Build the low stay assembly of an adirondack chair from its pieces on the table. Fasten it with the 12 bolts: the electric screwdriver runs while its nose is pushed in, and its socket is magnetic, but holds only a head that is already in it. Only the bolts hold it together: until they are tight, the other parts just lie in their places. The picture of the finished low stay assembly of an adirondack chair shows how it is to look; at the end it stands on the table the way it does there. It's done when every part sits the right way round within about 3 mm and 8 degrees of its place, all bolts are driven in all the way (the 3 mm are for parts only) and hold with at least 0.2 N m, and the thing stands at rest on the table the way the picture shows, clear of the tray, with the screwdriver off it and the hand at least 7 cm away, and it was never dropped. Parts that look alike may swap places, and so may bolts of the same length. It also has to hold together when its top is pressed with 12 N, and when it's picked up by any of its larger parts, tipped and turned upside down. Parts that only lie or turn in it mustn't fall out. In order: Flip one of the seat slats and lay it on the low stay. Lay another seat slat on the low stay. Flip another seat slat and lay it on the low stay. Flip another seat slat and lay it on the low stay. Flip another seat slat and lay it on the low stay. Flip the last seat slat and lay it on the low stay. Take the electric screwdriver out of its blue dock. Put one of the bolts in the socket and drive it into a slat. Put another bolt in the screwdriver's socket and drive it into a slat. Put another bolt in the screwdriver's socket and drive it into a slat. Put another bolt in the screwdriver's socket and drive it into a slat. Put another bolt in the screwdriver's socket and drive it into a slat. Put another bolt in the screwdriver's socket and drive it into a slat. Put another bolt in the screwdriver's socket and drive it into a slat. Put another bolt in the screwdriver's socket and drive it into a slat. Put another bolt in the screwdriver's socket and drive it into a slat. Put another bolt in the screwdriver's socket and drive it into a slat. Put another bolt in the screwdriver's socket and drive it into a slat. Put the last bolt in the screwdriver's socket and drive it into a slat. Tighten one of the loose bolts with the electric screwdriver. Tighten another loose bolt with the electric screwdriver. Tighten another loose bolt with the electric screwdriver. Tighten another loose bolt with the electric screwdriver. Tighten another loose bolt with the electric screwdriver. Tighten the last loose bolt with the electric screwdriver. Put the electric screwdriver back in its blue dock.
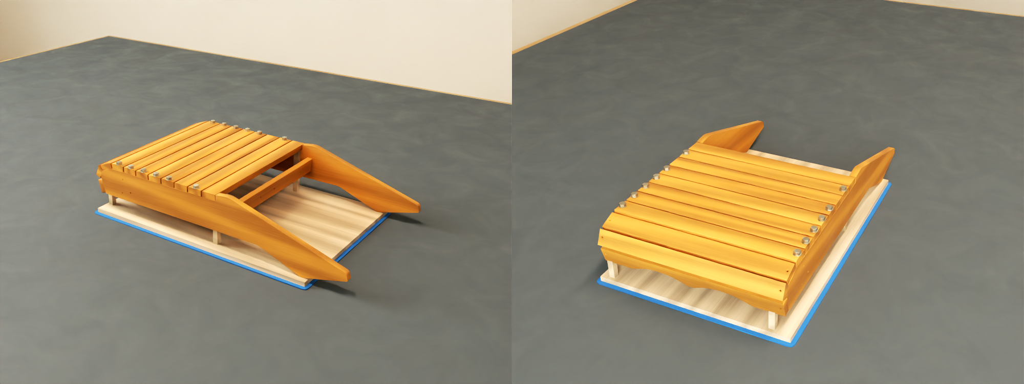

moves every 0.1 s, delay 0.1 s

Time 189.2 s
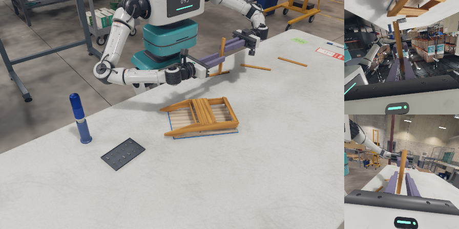C539 R554646532579504562562499421028e427652508 L551636533422500438562499422016e613637650

hold
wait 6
R500501500
R500502501
R500502501
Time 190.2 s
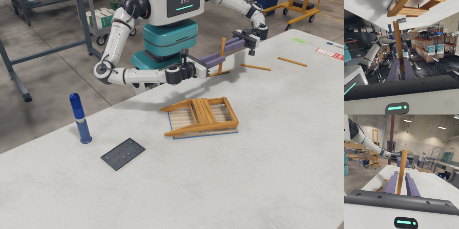C539 R554647532579504561561499421028e427653508 L551636533422500438562499422016e613637650

hold
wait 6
R500500500500500500497
hold
hold
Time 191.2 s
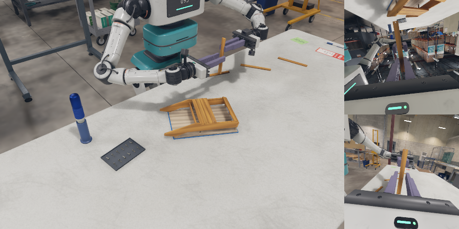C539 R555647532579504561561499421028e427653508 L551636533422500438562499422016e613637650

R500500500500500500497
hold
R500500500500500500497
hold
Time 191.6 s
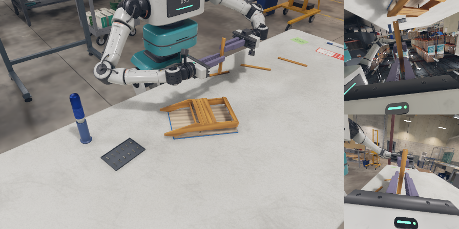C539 R555647532579504561561499421019e427653508 L551636533422500438562499422016e613637650

R500500500500500500497
hold
R500500500500500500497
hold
R500500500500500500497
R500500500500500500497
R500500500500500500497
hold
R500500500500500500497
hold
L500500500500500500515
L500500500500500500513
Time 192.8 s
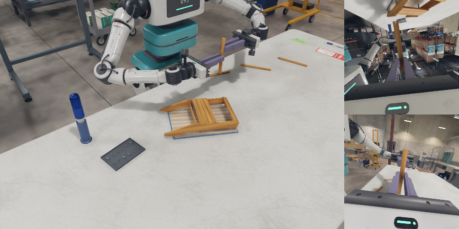C539 R554647532579504561561499421016e427653508 L551636533422500438562499422016e613637650

hold
hold
L501500501
L503500503
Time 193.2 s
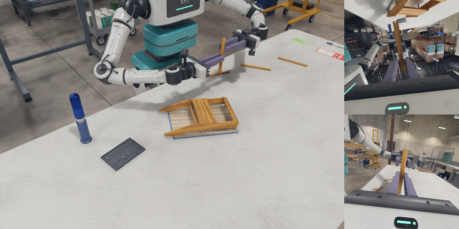C539 R554647532579504561561499421016e427653508 L551636533422500438562499422029e613637650

L506500506
L510500509
L511500509
L507500505
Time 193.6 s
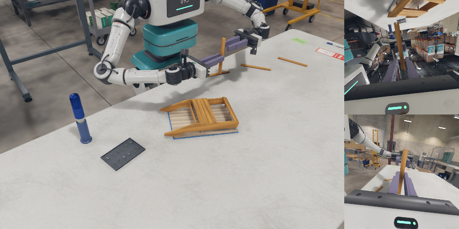C539 R554647532579504561561499421016e427653508 L555636536422500437563499422029e613636653

hold
hold
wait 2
R495500496 L505500504501500499500
R487501489498500501500 L513501511
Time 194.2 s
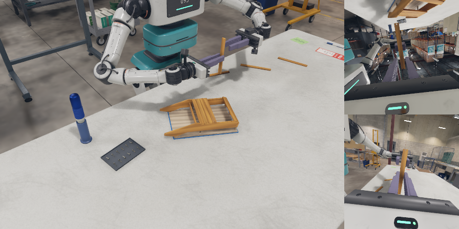C539 R554647532579504561562499421016e426653508 L556636537422501438562499422029e613635654

R486506483492500503500 L519506516503500495500
R491512480484499505500 L522514519508500490500
R496517479478498507500 L521518521512501485500
R498519479475497509500 L519521523514501483500
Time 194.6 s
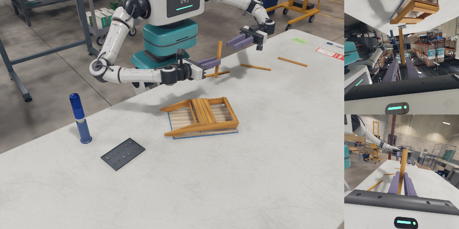C539 R549651524578518560562489423016e424646504 L564641544423515438562499422029e615627662

R499518480474495510500 L518522523515500481500
R500516479474494510500 L518522522515500481500
R500515479474493510500 L519522522515500481500
R499514479474492511500 L521522524515500481500
